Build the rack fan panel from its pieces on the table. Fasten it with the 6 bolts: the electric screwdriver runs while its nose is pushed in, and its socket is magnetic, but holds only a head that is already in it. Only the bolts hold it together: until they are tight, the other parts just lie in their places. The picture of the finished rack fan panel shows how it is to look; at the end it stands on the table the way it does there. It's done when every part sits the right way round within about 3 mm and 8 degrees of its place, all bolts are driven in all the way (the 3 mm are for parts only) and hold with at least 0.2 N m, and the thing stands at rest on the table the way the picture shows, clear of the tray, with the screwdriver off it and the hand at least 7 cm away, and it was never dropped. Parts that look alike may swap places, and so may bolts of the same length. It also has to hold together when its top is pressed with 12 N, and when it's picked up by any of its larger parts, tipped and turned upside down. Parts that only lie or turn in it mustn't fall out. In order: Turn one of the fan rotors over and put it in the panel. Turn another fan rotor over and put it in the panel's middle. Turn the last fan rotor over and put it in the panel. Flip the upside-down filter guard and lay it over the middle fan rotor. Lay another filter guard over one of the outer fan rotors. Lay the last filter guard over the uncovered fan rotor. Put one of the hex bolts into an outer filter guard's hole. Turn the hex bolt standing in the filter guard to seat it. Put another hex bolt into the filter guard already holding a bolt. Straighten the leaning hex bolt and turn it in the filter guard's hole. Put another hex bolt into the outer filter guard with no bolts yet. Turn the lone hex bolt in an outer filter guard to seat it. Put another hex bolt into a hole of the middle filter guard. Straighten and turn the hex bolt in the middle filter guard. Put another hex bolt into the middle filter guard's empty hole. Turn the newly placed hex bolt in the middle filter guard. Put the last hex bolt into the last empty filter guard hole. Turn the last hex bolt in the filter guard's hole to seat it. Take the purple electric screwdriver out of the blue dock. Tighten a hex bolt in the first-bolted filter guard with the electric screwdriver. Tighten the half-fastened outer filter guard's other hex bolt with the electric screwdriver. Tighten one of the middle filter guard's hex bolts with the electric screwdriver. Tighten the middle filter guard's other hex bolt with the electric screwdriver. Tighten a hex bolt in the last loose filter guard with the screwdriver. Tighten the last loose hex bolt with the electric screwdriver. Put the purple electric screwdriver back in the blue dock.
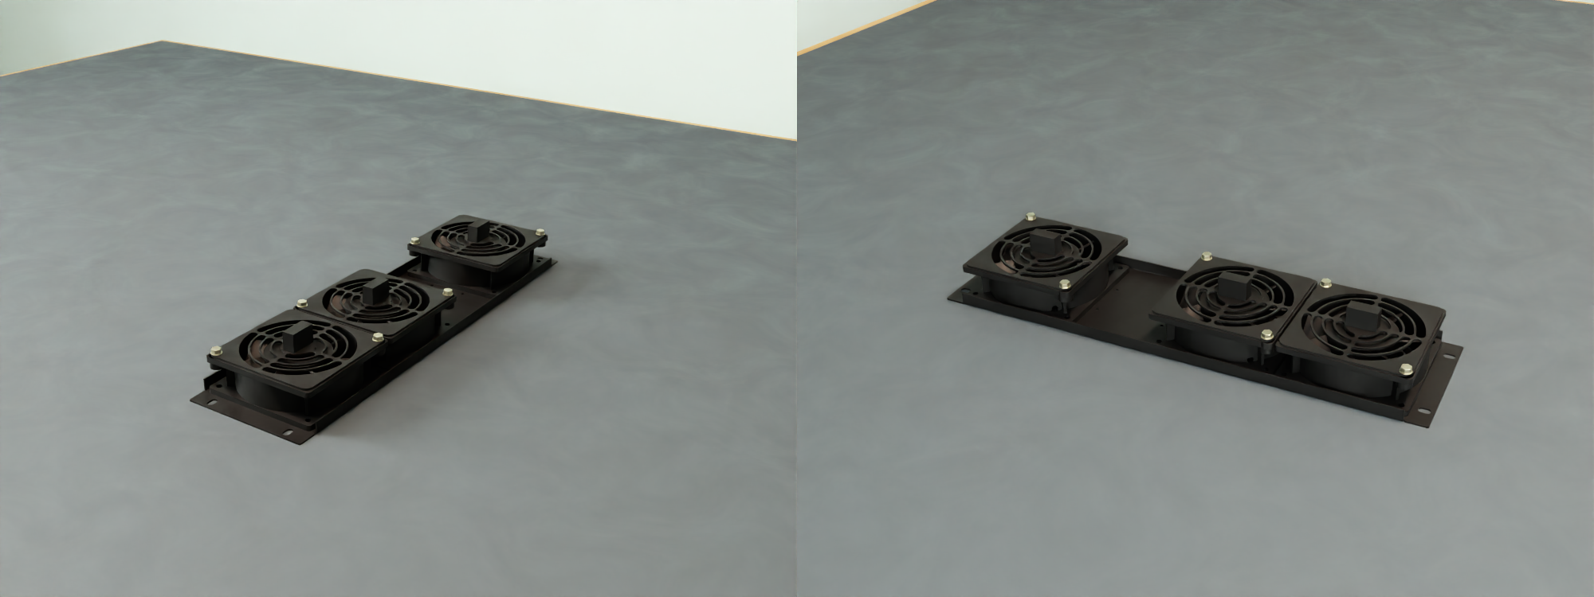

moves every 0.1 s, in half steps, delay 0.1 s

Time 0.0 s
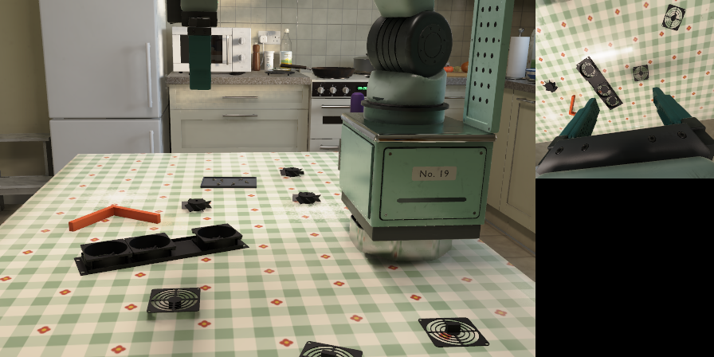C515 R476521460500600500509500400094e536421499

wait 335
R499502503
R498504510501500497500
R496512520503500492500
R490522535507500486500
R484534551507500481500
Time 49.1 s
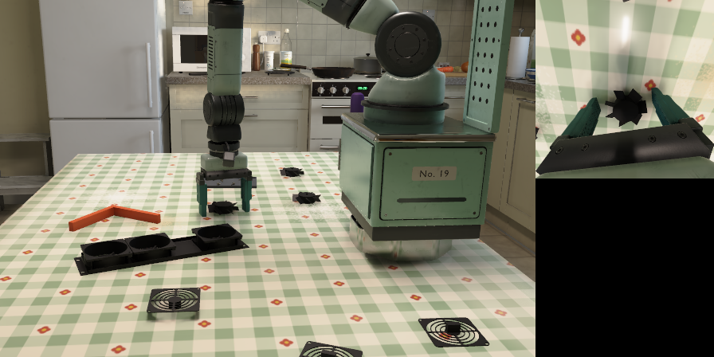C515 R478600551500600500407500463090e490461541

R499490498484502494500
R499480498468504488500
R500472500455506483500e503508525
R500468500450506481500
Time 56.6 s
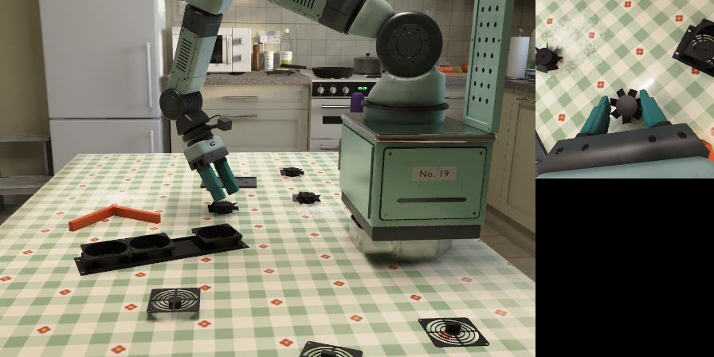C515 R480591553545587479457500410052e485469539

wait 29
R500500500500500500495
R500502500
R500506500
R499512498
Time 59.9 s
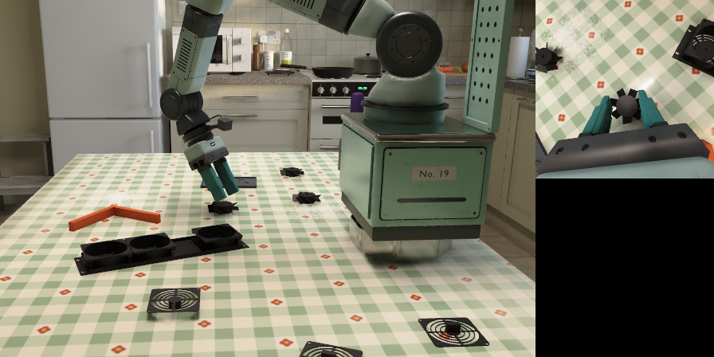C515 R480591553545587479457500410047e485469539

R499516498
R500516500
R500512500500500500495
R500508500
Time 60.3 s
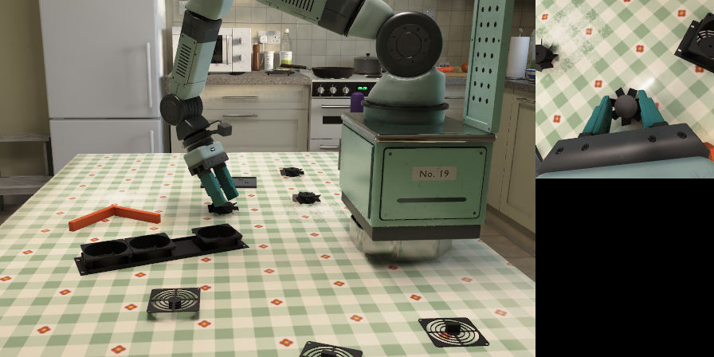C515 R480594553545587479457500410042e484472540

R500502500500500500495
hold
hold
hold
R500500500500500500495
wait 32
R500498500
R500494500
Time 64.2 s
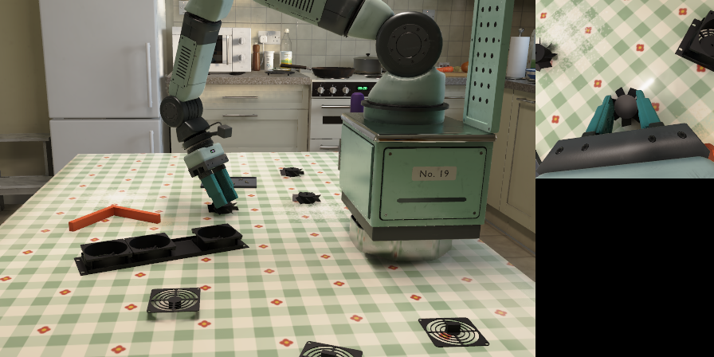C515 R480595553545587479457500410040e484472540

R500488496500502500500
R500476487501508502500
R498466472503518503500
R495460456504530505500
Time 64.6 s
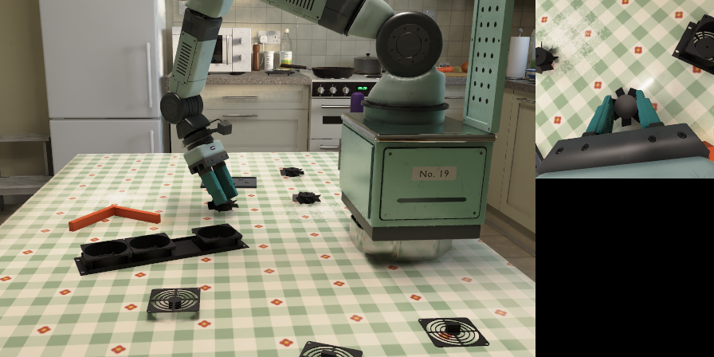C515 R480592551544587478455500411040e485470539

R496458440504540505500
R495460423504552505500
R496466411504560505500
R496476405502564504500
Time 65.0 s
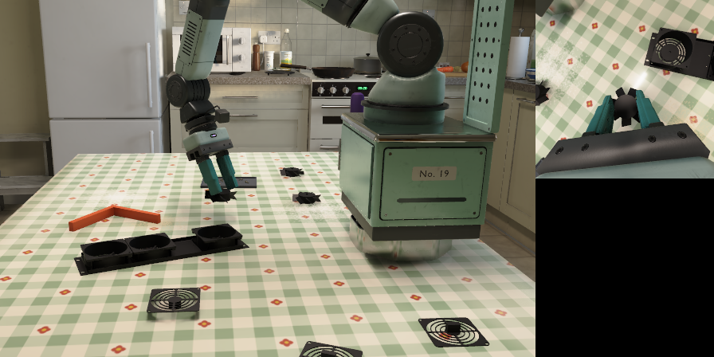C515 R479583537531590469427501431040e491456533

R494488406499564503500
R493500404496566502500
R493512404493566499500
R496522416490558498500
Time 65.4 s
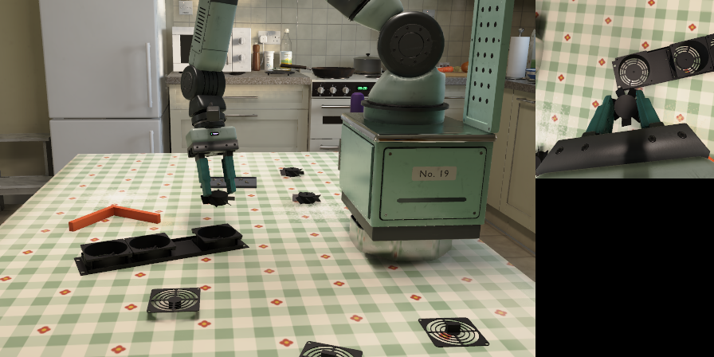C515 R478581519515590459406500466040e494451531

R499528432490548498500
R500526453493534499500
R500524467496524500500
R499518483497512499500
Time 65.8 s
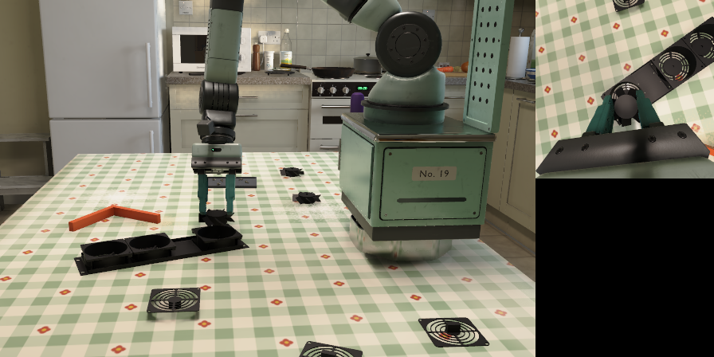C515 R478586504500587451400501501040e493455537

R499510494
hold
R500502500
hold
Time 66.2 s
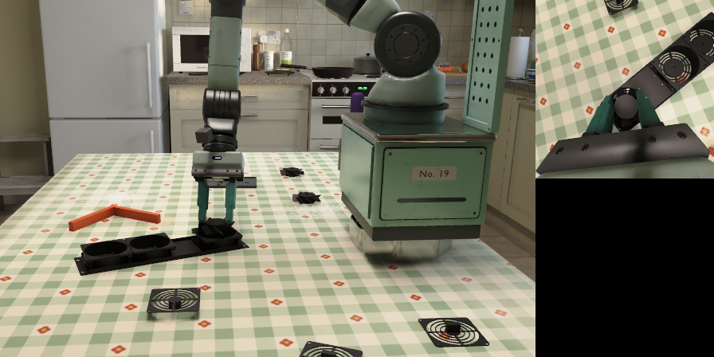C515 R477589502498587450400501507040e492458540

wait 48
R501500502
R501502502
R501506502
R500512500
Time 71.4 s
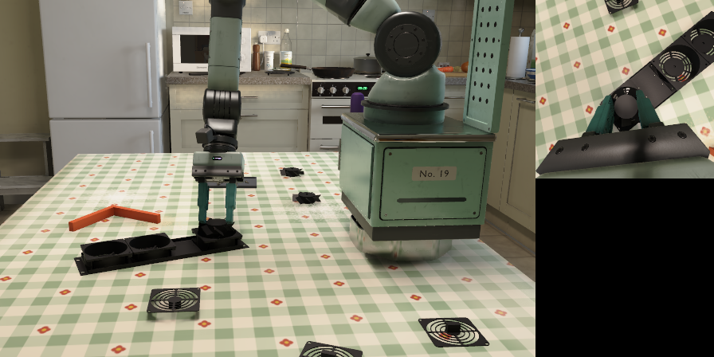C515 R478589502498587450400501507040e491458541

R500516500501500497500
R500516500500500496500
R499514498499500494500
R500512500
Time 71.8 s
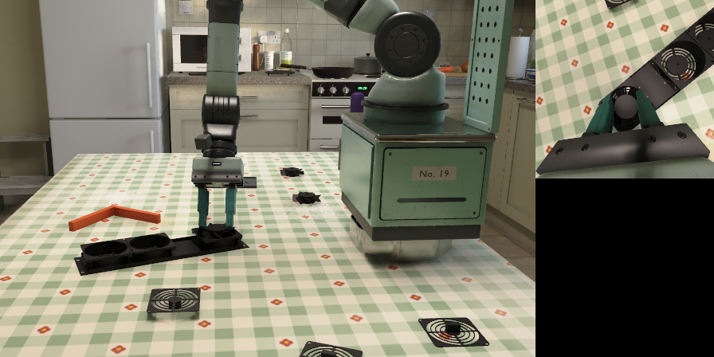C515 R478592502499587450400503507040e490461540

R500506500
R498504501
R499502498499500498500
R500502500
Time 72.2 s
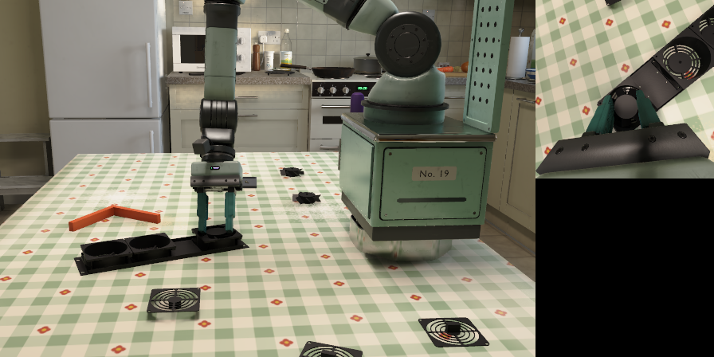C515 R477594502501587450400505507040e488463539

R498502501
hold
R498502501
R500502500501500506500
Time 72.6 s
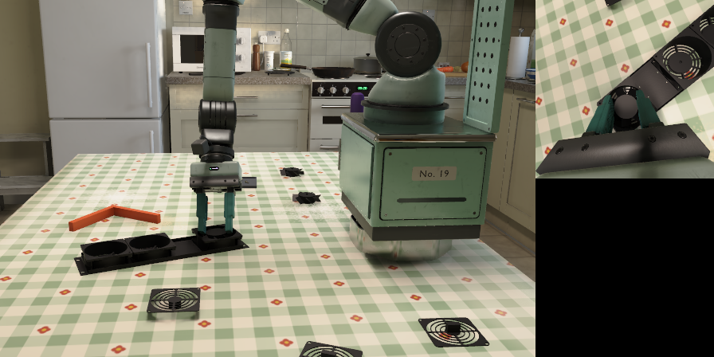C515 R477594502502586449400506507040e488463539

R502502499501500517500
R504502498502500519500
R504502500
R502502499500500496500
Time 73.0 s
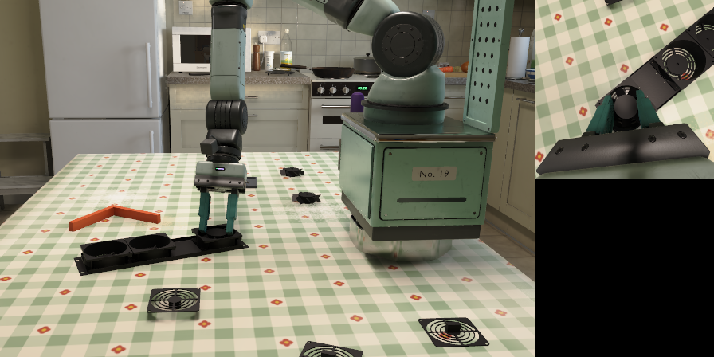C515 R478594502493587451400496507040e491464549

R498500501500500485500
R496500502499500483500
R496498502499500489500
R498500501501500502500
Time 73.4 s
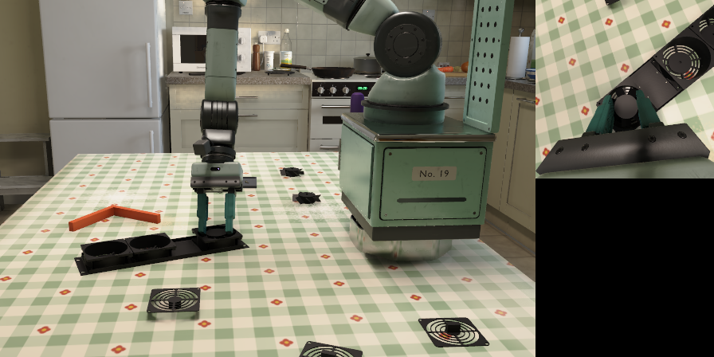C515 R477594502501586450400505507040e489463542

R501500497501500517500
R504500498502500519500
R506498499
R502500499498500496500
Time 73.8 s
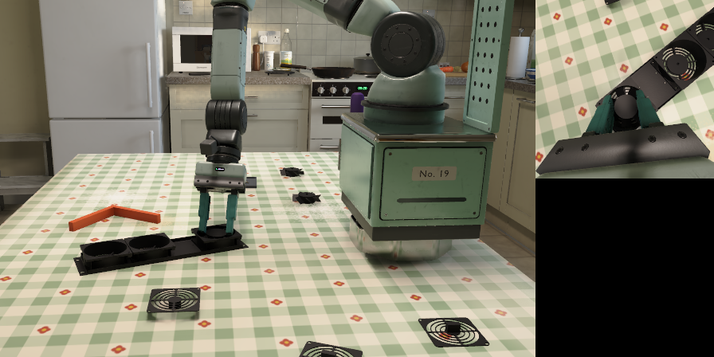C515 R478594502493587451400496507040e492465552

R498502501497500484500
R496500502498500481500
R496498502
R499500503502500504500
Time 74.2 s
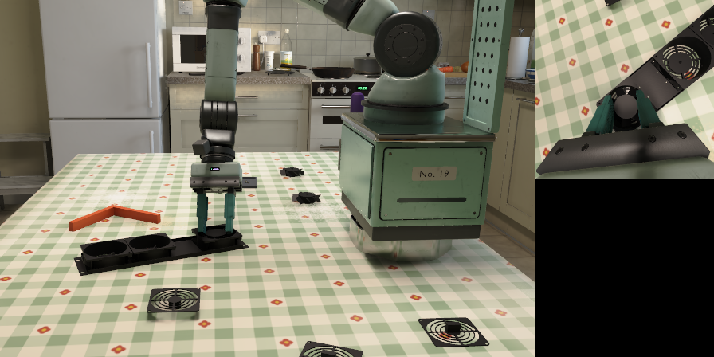C515 R477594502501586450400505507040e489464543

R503502501503500516500
R504500500501500517500
R506498499500500509500
R504500498500500500500
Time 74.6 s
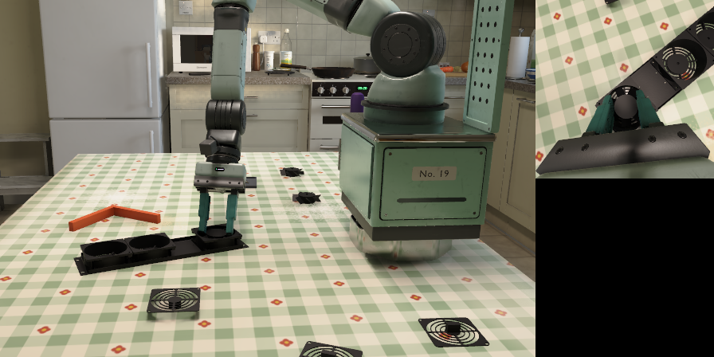C515 R478594502493587451400496507040e493467557

R500500500499500494500
R497500499500500491500
R498502501
hold
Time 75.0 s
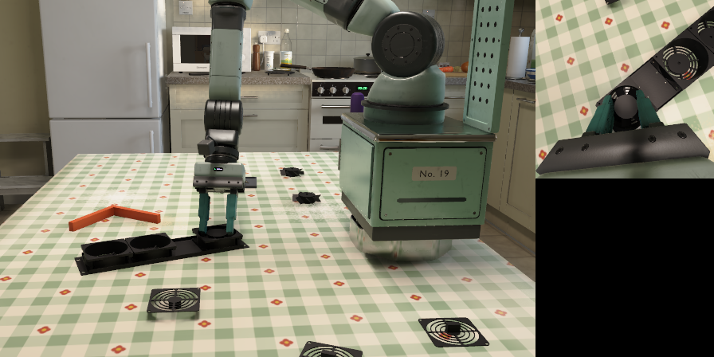C515 R478594502497587451400501507040e491464549

hold
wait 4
R500500500500500500515
R500500500500500500504
hold
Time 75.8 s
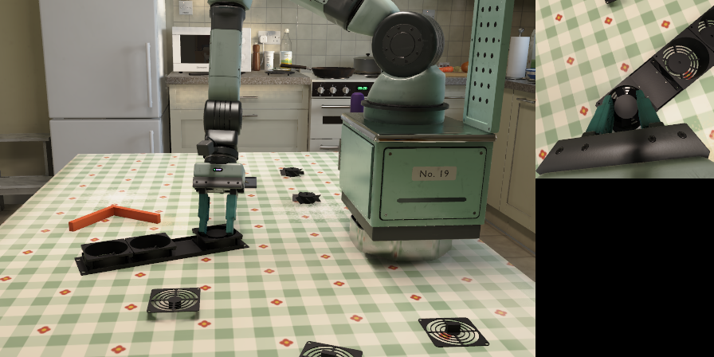C515 R478595502497587451400501507041e491465549

hold
hold
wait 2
R500496500
R500490500
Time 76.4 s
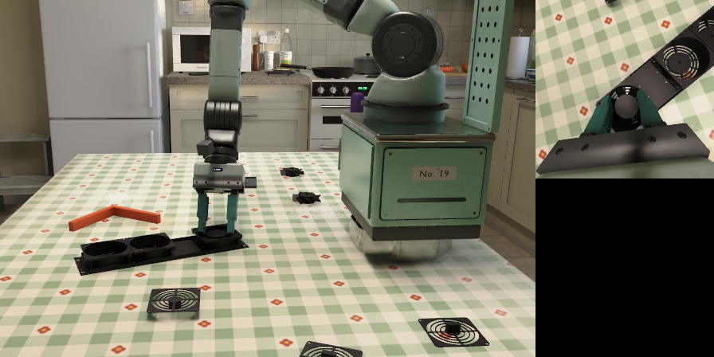C515 R478595502497587451400501507044e491465549

R500480500
R499474498
R499476498
R500482500
